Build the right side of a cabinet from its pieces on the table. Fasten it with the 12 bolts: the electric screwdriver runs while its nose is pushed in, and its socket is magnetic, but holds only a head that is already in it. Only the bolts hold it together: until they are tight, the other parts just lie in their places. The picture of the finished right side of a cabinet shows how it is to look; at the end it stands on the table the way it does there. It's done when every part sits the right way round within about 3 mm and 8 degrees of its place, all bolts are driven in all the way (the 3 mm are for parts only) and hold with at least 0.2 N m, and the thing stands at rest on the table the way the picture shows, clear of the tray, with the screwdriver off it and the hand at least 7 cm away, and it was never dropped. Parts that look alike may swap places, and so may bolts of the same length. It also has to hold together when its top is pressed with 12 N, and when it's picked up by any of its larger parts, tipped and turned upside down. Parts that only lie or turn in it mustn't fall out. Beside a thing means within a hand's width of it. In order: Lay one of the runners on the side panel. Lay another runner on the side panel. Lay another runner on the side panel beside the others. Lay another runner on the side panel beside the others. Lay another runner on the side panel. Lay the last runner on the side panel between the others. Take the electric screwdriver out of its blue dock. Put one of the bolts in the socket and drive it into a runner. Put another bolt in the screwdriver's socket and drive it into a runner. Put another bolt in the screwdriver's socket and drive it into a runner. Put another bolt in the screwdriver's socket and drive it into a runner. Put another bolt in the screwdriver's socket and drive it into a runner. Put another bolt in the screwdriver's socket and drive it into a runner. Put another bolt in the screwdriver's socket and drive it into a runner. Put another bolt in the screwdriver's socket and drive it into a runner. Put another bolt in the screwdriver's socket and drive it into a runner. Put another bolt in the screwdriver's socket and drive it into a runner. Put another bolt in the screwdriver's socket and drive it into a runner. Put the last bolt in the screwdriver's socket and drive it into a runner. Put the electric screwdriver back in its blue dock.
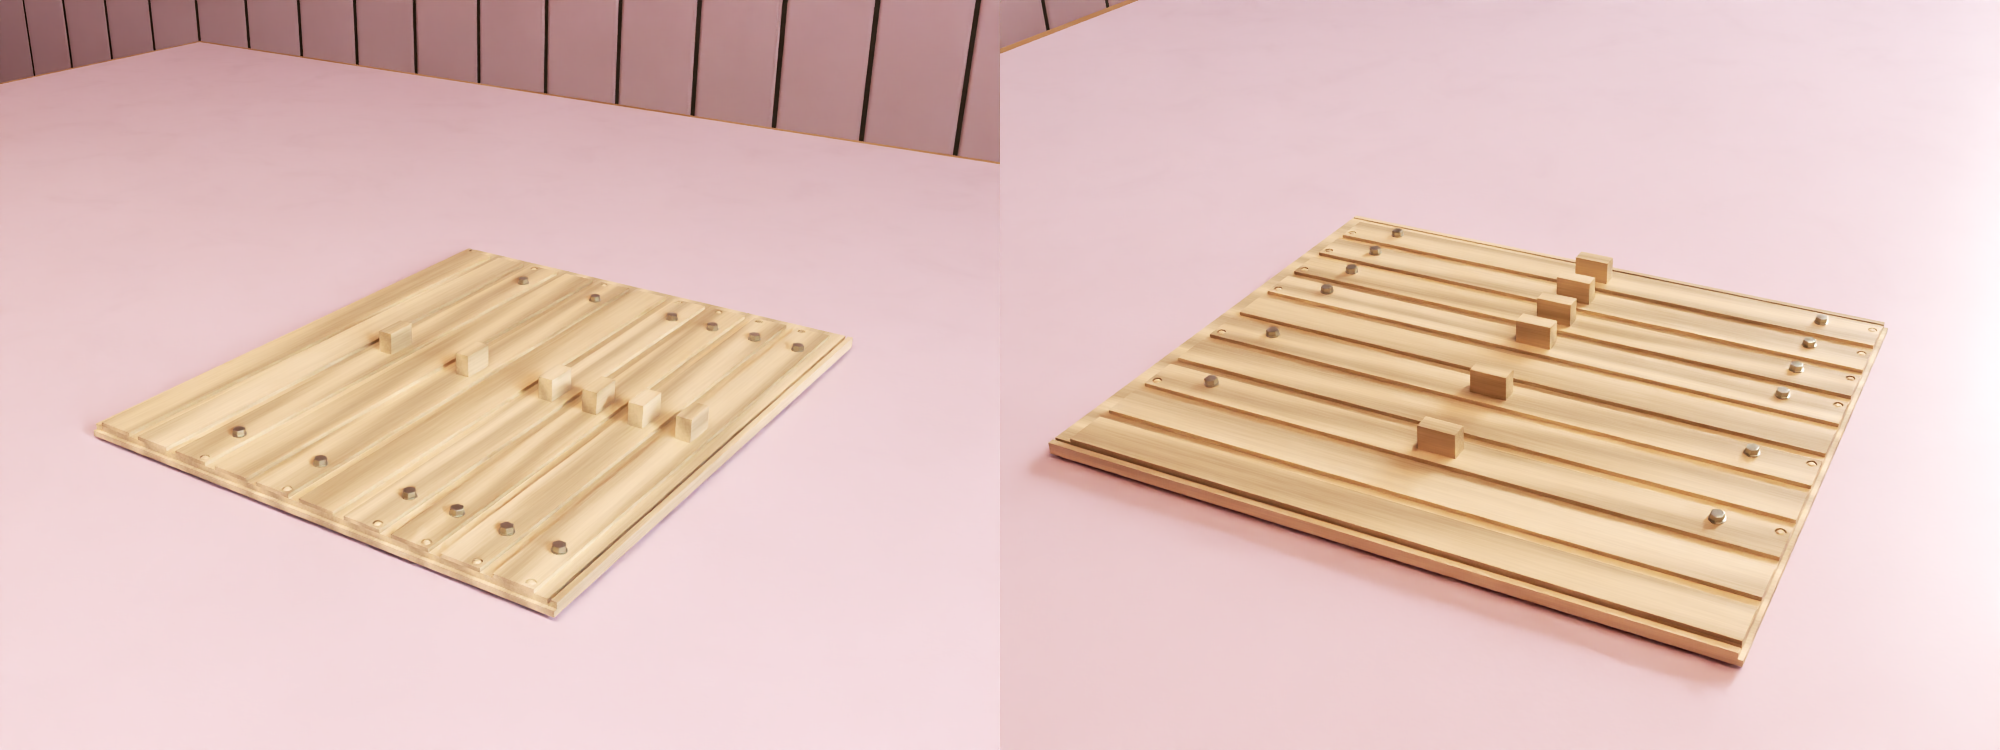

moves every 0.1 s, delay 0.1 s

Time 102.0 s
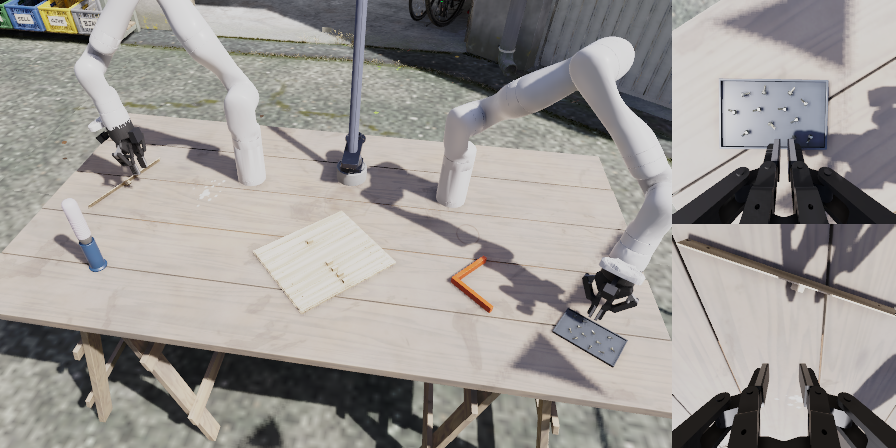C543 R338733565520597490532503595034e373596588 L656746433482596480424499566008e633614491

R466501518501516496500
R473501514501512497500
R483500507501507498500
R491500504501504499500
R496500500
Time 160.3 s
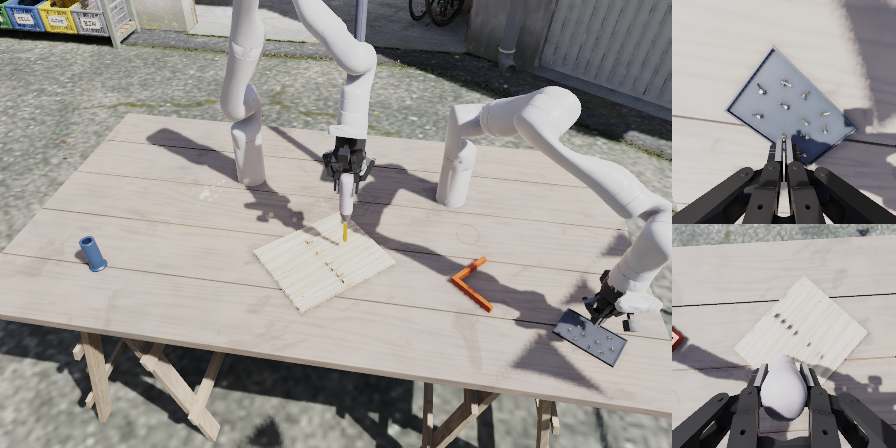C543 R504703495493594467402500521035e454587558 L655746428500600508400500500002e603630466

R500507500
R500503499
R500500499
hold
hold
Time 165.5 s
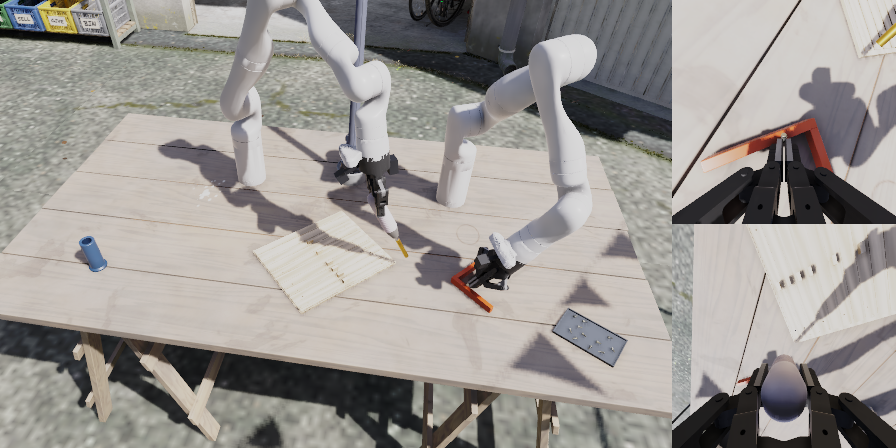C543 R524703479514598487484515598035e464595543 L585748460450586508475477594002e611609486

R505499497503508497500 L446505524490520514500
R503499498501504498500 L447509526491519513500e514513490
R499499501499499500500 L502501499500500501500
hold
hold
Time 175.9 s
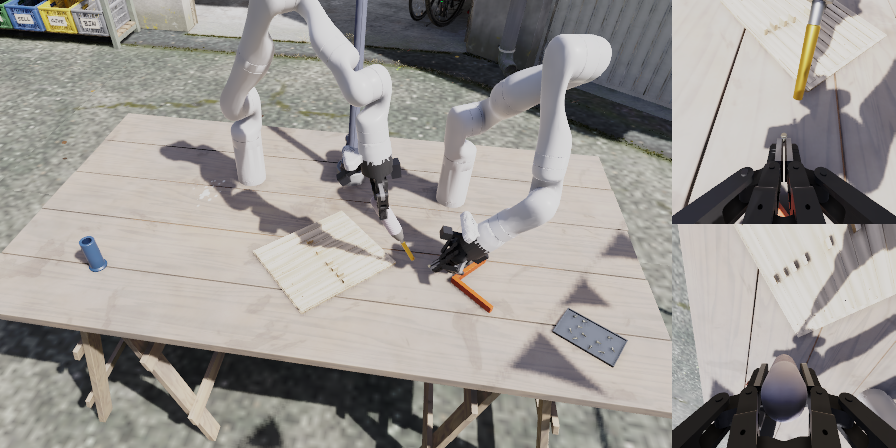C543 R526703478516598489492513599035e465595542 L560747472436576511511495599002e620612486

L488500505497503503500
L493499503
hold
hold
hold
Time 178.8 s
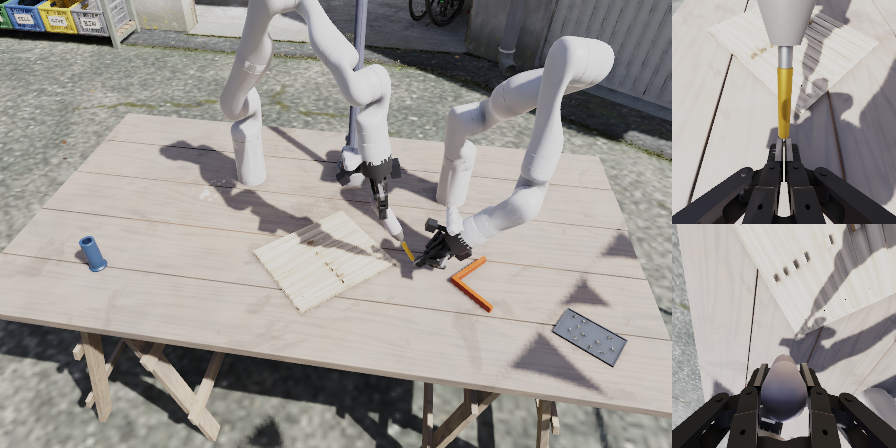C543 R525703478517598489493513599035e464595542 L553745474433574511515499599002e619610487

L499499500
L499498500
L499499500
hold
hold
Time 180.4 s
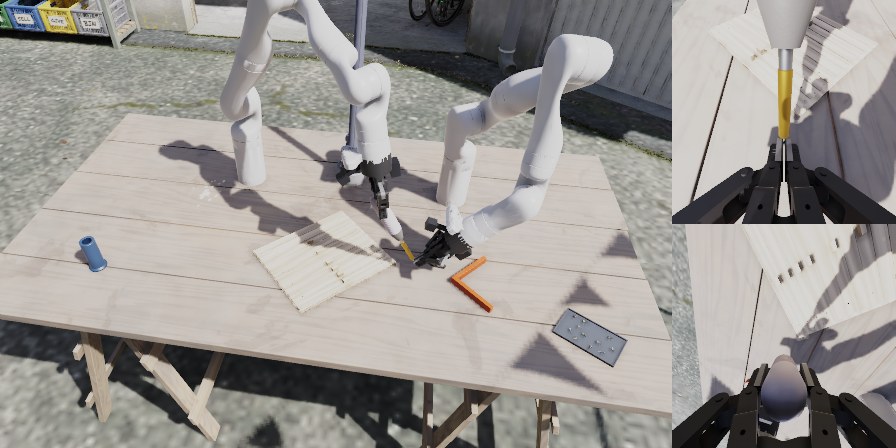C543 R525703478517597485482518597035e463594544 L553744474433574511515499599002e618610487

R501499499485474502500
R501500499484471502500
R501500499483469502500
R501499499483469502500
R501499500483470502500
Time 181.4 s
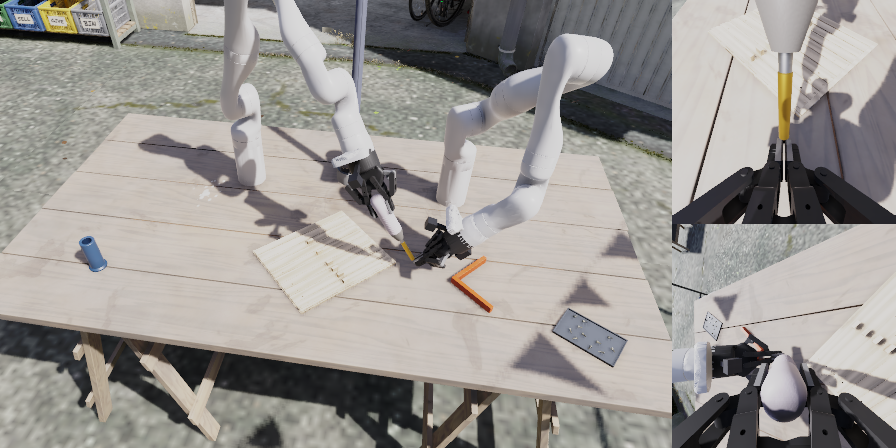C543 R526703478540582459413549512035e446588548 L553744474433574511515499599002e618610487

R501499500501503499500
R500499499502503499500
hold
hold
R500499499
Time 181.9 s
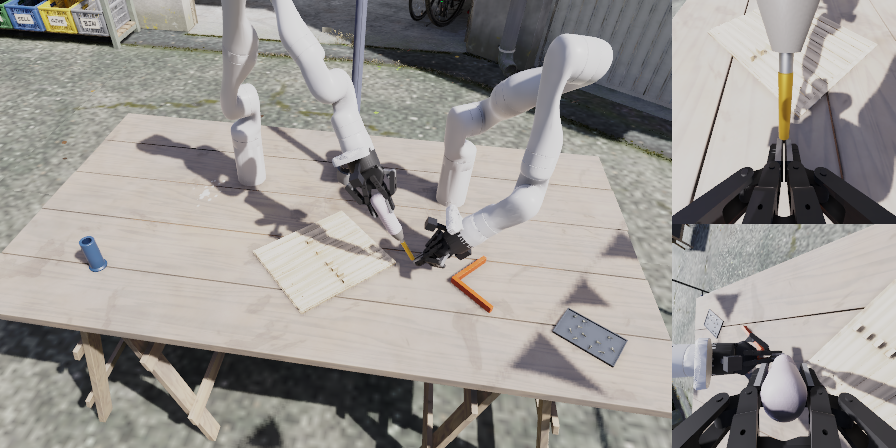C543 R526703478539582459414548515035e446588548 L553744475433574511515499599002e618610487

hold
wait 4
L499499500
L499498500
R500499500499498500500 L498497500
R501500500495492500500 L498497501
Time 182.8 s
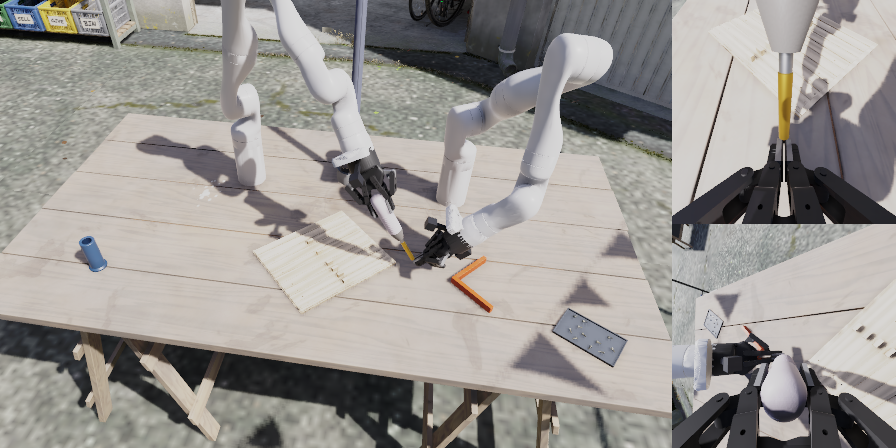C543 R526702478539582459414549515035e445588547 L553744474434574511515499599002e618610488

R501500500493488501500
R501501500495492500500
L498499501500500501514
L499499500500501501508
R501500500 L498499501
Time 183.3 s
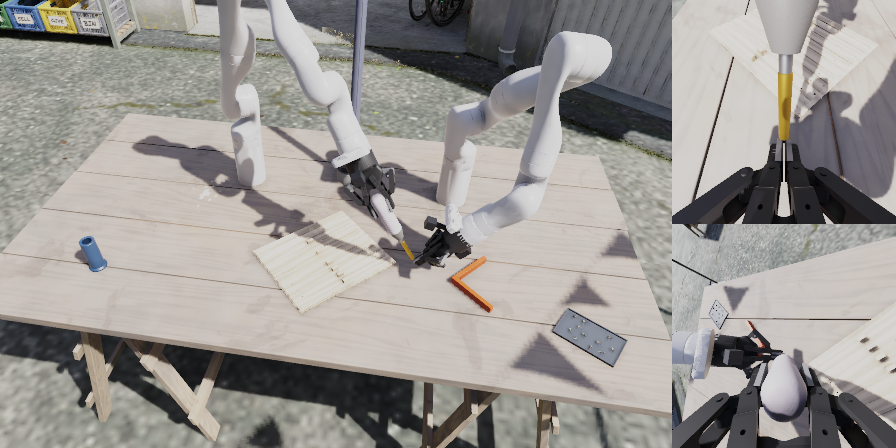C543 R526702478543580458412548501035e444588547 L553744474434574510515499599003e618609488

hold
hold
hold
L502500500
L504501499
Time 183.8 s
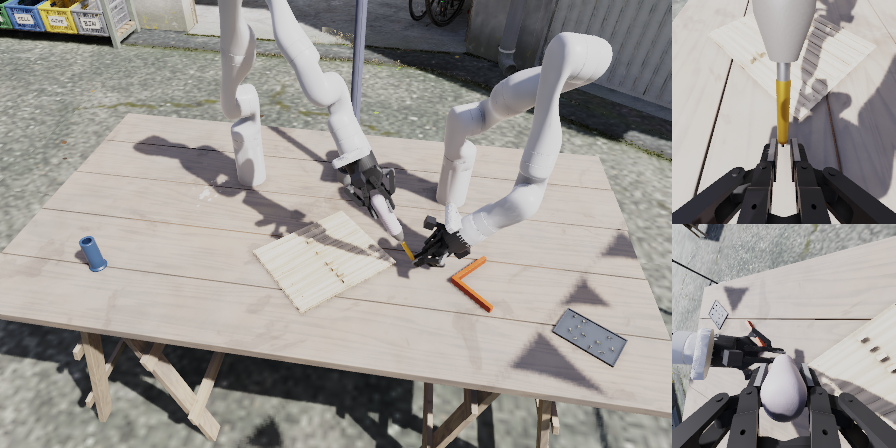C543 R527703478544580458413548501035e444588547 L552744475433574511516499599014e618610488

L507502498
L511503498
L513503498
L512503498
L507502499
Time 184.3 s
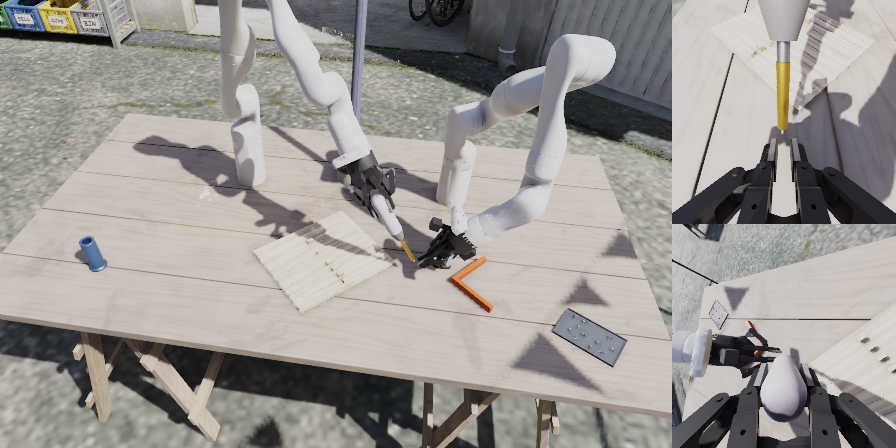C543 R527703478544580458413548501035e444588547 L557745474433574511516500599014e621611488

L503500500
hold
hold
hold
hold
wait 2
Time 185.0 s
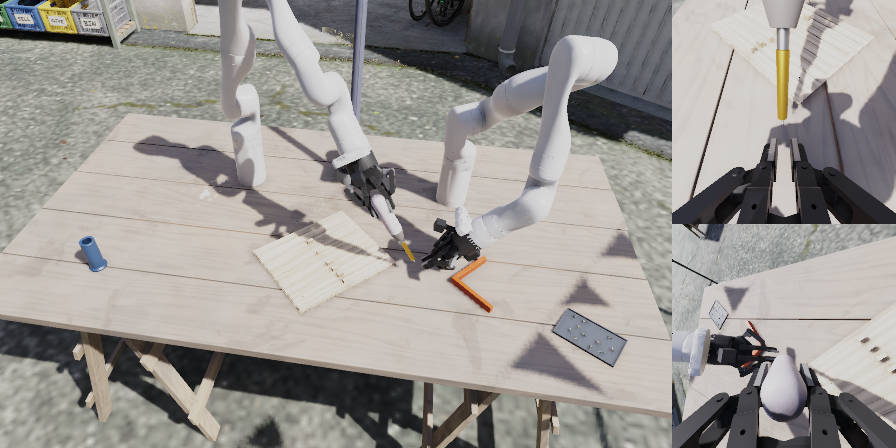C543 R527703478544580458413548501035e444588547 L558745474433574511516499599014e621611488

hold
hold
hold
hold
hold
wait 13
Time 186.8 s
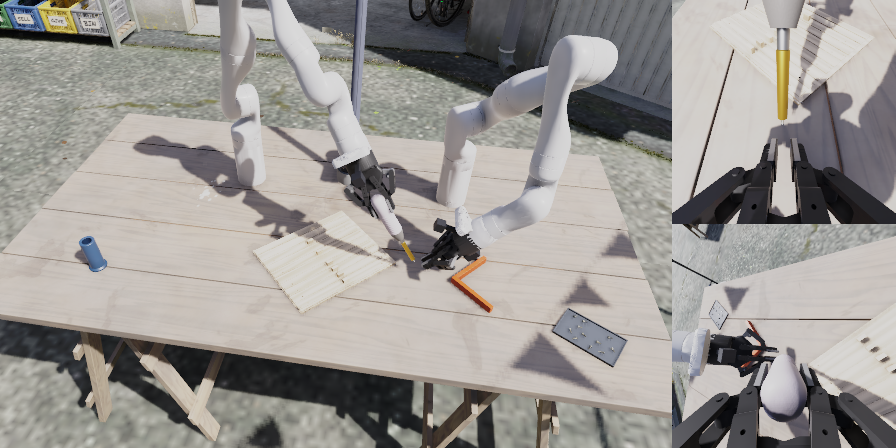C543 R527703478544580458413548501035e444588547 L558745474433574511516499599014e621611488

hold
hold
hold
hold
hold
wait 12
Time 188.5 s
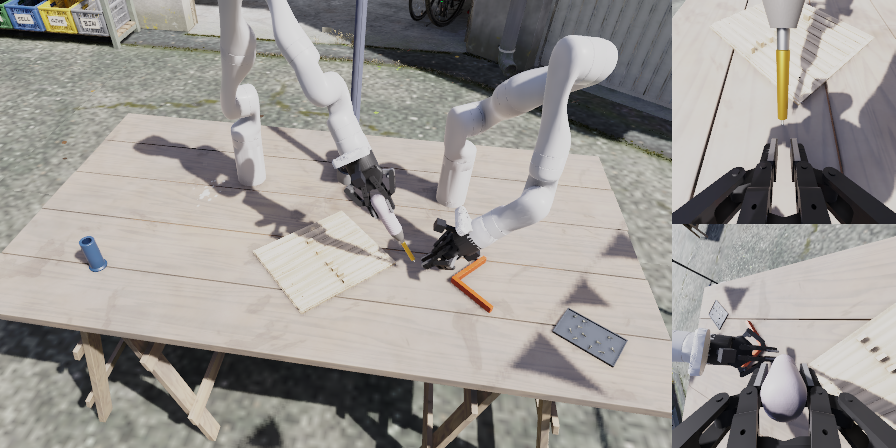C543 R527703478544580458413548501035e444588547 L558745474433574511516499599014e621611488

hold
hold
hold
hold
hold
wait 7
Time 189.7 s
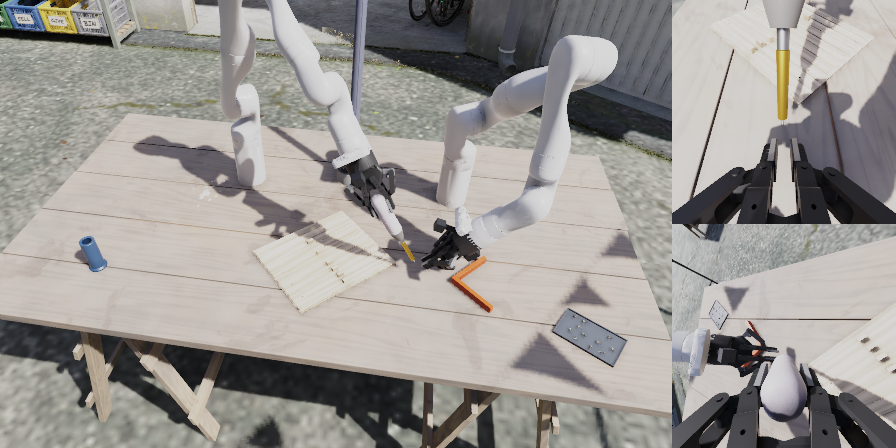C543 R527703478544580458413548501035e444588547 L558745474433574511516499599014e621611488

hold
hold
hold
hold
hold
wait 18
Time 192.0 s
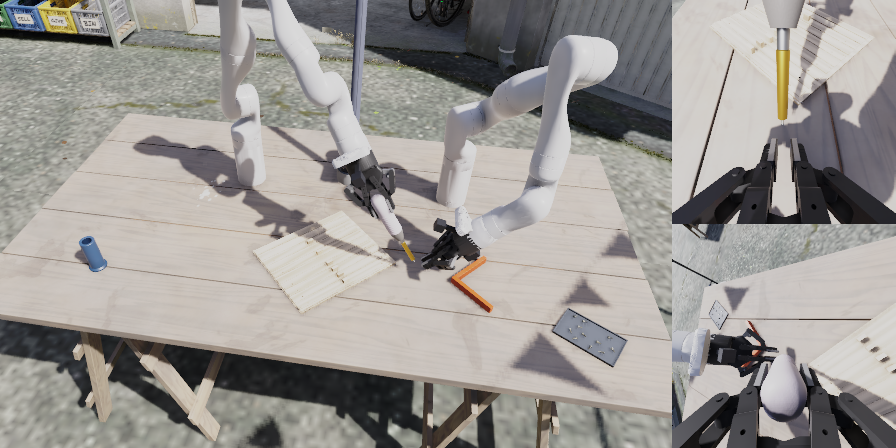C543 R527703478544580458413548501035e444588547 L558745474433574511516499599014e621611488

hold
hold
hold
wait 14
L500500500500500500495
R499498500500500500500 L501499499
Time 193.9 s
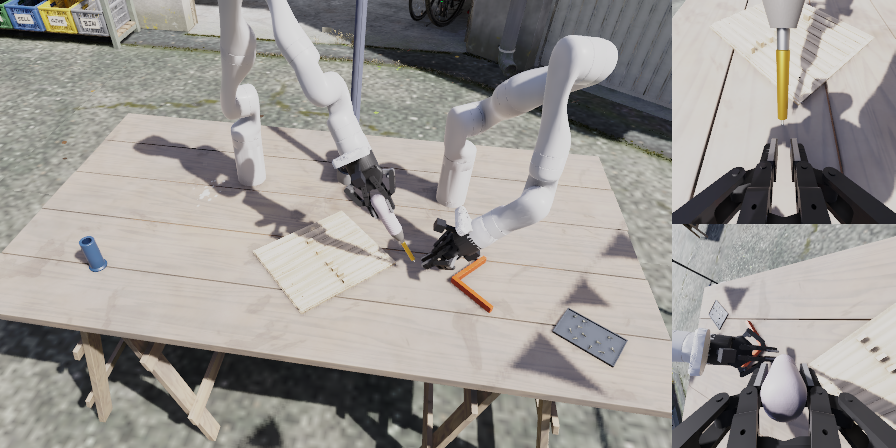C543 R527703478544580458413548501035e444588547 L558745474433574511516499599014e621611488

R497498501501500501500 L504498498499500499500
R491496503502503503500 L511494494499500497500
R484496505504505505500 L519491490498501496500
R478498507505507508500 L528490483497502494500e488486511
R473502507506509510500e504497511 L535491479497503492500
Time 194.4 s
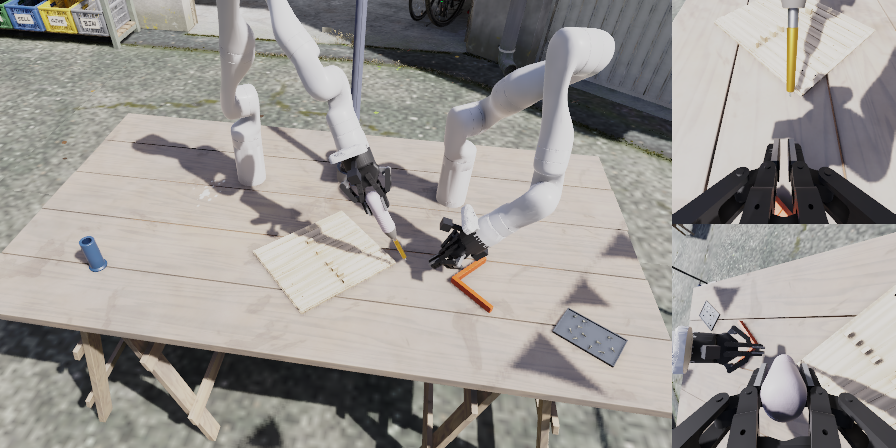C543 R520702480534585460409541509035e442587549 L566742469438578509517502599008e618606492

R477503507505508508500 L541492475496504491500
R483503505503507506500 L545496475496504490500
R491505504502504504500 L547499473496504490500
R497503502 L547501473496504489500
L547501473496504489500
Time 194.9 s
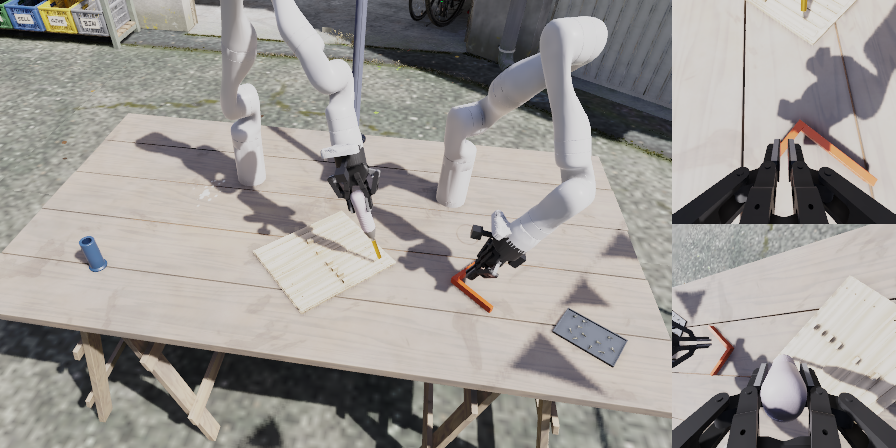C543 R513704482521590462407531520035e445586551 L589739456453588507524505597008e616604494

L547500474496505489500e496503494
L548501473496505489500
R500499500 L548503472496504489500
L550505471497504489500
L551506471497504489500
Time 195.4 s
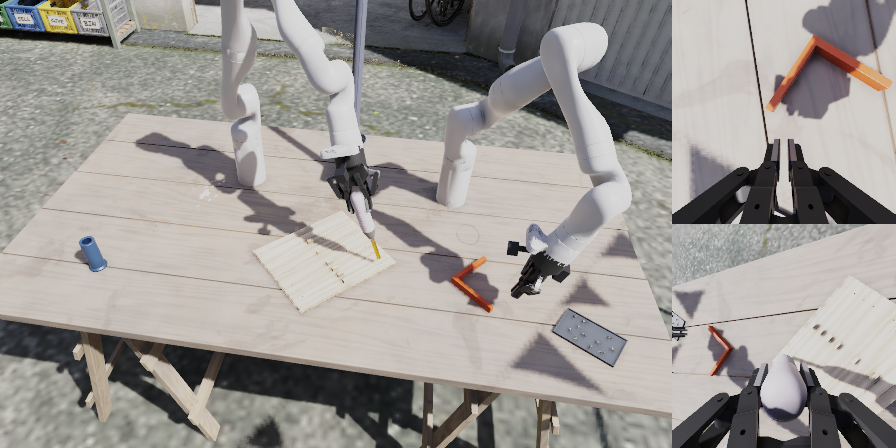C543 R513704482522590462407531520035e445586551 L615740441471596503533507594008e617607490

L549507471497505489500e502515484
L548508471497505489500
L546507472497504489500
L548506474497504489500
L548506474497504489500
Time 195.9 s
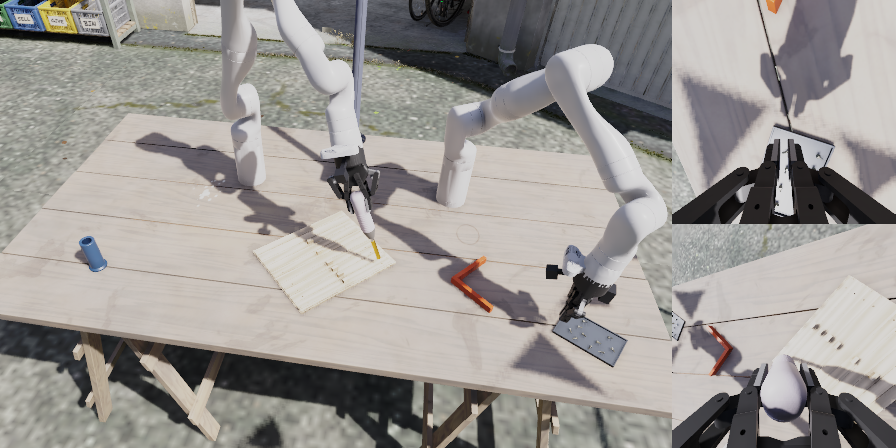C543 R513704482522590463407531520035e445586551 L640744427489599500542504591008e619616482

L547506475497504489500e503518485
L541506477498504490500
L534507481498504492500
L525508486499502494500
L517507491499501496500
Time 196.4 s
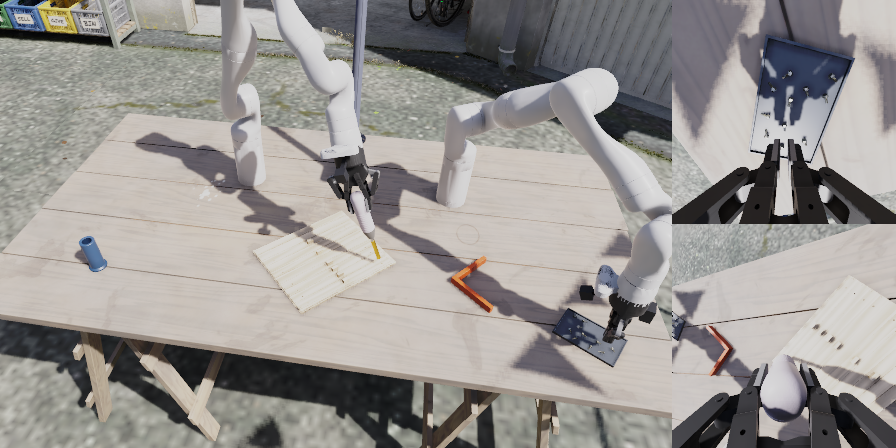C543 R513704482522590463407531520035e445586551 L661748416505600498548500588008e622625475

L507505494499501498500
L503503498
L500502500
hold
hold
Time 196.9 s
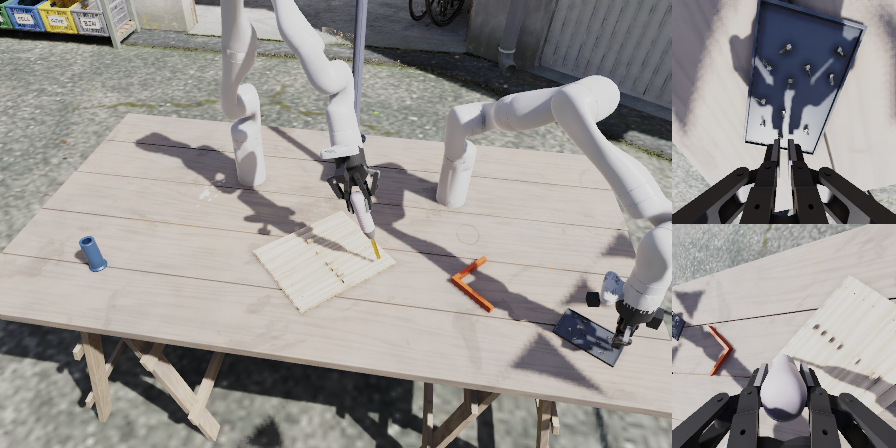C543 R513704482522590463407531520035e445586551 L663749415506600497549500587008e623627474

hold
hold
hold
hold
hold
hold
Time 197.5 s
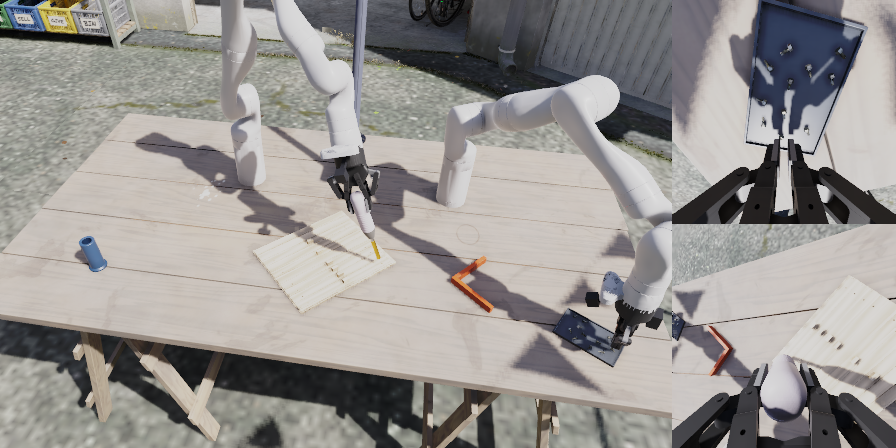C543 R513704482522590463407531520035e445586551 L662749414506600497549500587008e623626474

hold
hold
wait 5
R501500501
R503503502 L498500501
R504505503 L495501503
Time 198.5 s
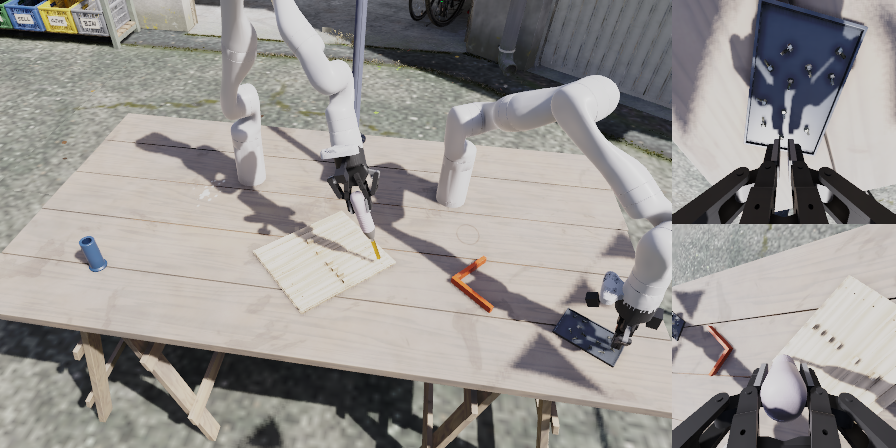C543 R513704482522590462407531520035e445586551 L662749415506600497549500587008e623626474

R504505502 L490503505
R504504501 L488505506
R503504501 L490506505
R501503500 L495506503
R499502498 L497506501
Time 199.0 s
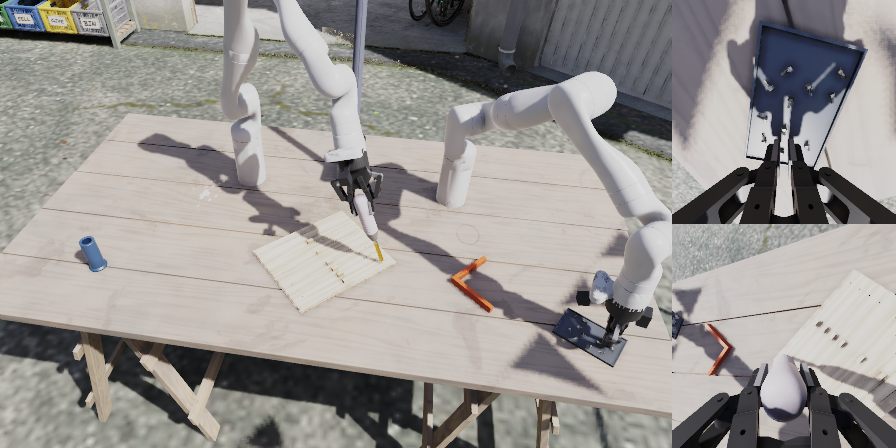C543 R515707483522590462407531520035e447587550 L658751417506600497548500587008e620625474

R499502498 L499506500
hold
R500501500 L500501501
R499502500500500501500 L500502501
R501501500500500502500
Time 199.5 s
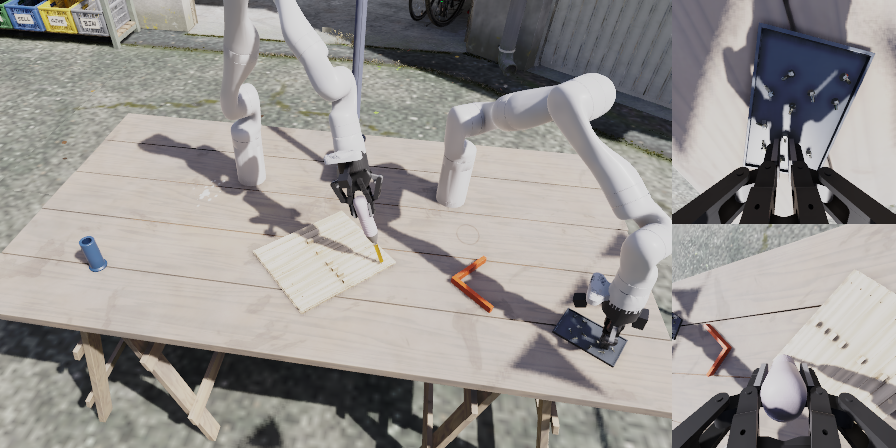C543 R515708482522590463407531520035e447588549 L658753417506600496549500587008e620625474

R505501500500501505500
R510499499501500508500
R515496498501500511500
R518497497501500511500
R521498497501500512500
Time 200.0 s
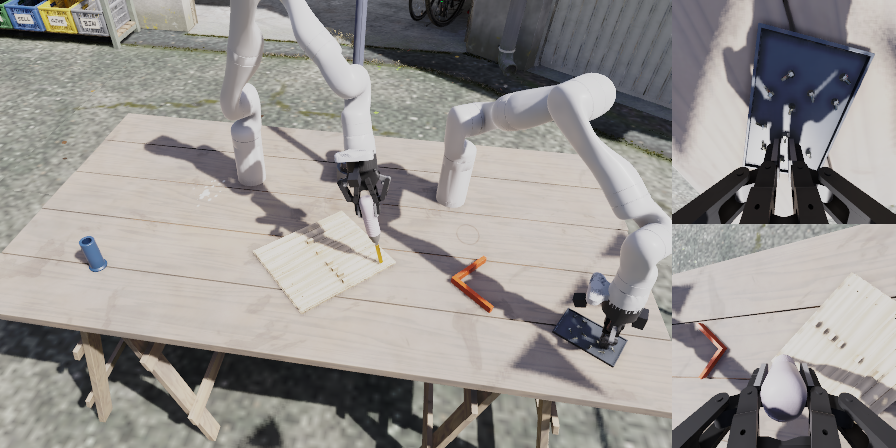C543 R520707482511593464404519521035e457591545 L658753417506600496549500587008e620625474

R522498496501500512500
R519499497501500510500
R514500498500500507500
R508501498500500504500
R504501499500500502500
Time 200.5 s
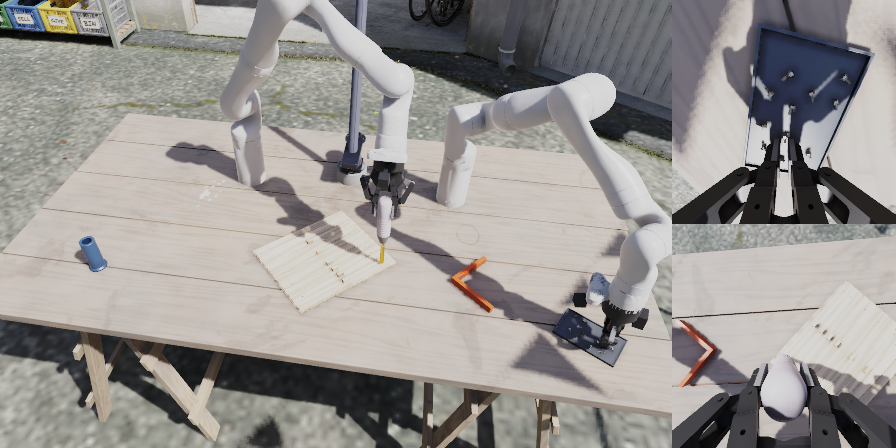C543 R529707480493594467402500521035e471599540 L658753417506600496549500587008e620625474

hold
R501502500
hold
hold
hold
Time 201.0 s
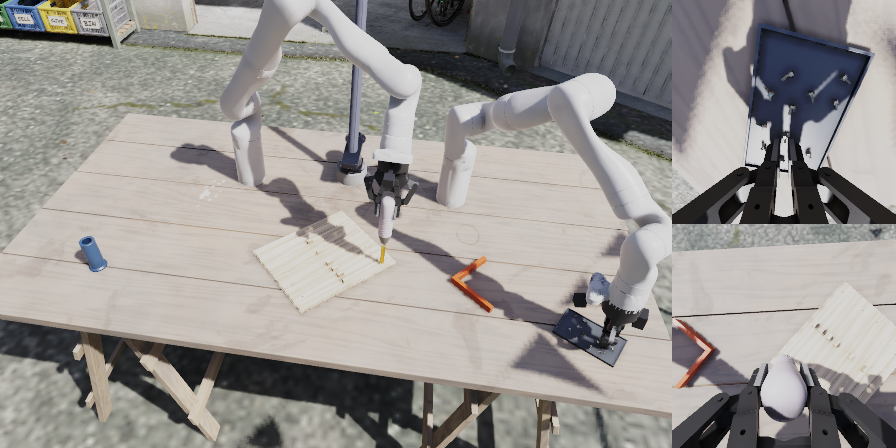C543 R530707480492594467402499521035e472600540 L658753417506600496549500587008e620625474

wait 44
R500502500 L500501501500500500495
R500504500
R500506499
R500506499 L500501500500500500494
R500506499
R500506500
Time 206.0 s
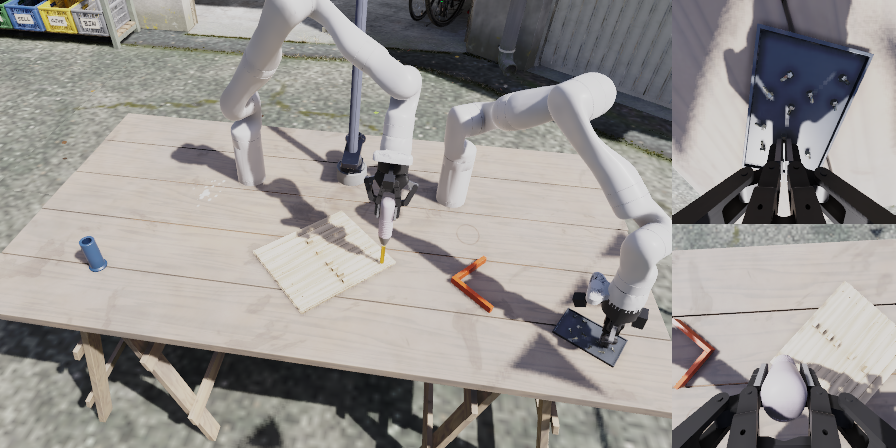C543 R530708480492594467402499521035e472600539 L658753417506600496549500587002e620625474

hold
R500506500 L500499500
R499506500 L500496500
L500490499
L500486499
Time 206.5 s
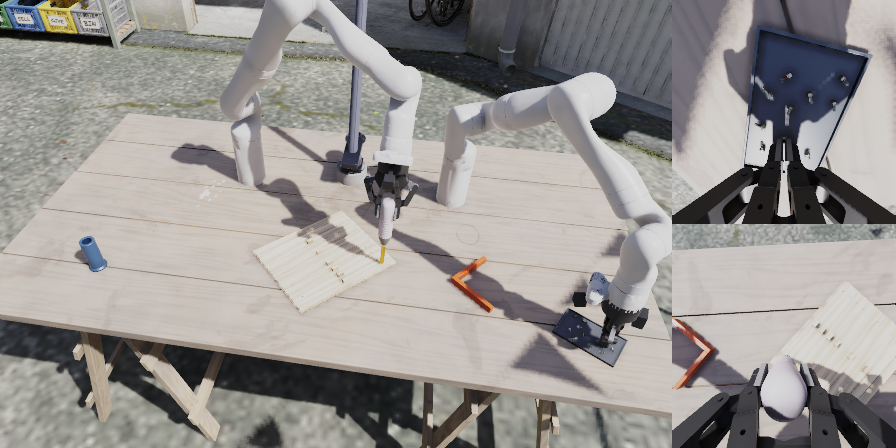C543 R530708480492594467402499521035e472600540 L657752417506600497549500587002e620624475

R500506500 L500485499
L500488500
L500492500
R500506500 L500496499
hold
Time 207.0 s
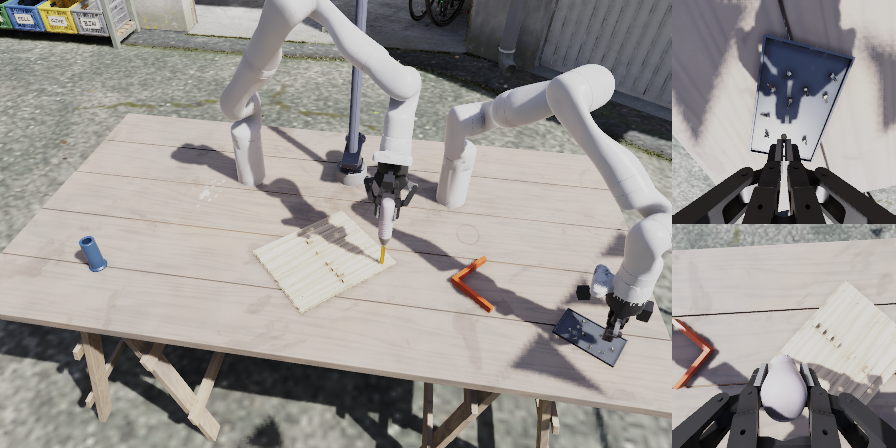C543 R530708480492594467402499521035e472600540 L657746417506600496549500587002e620622477

hold
R500506500
hold
hold
hold
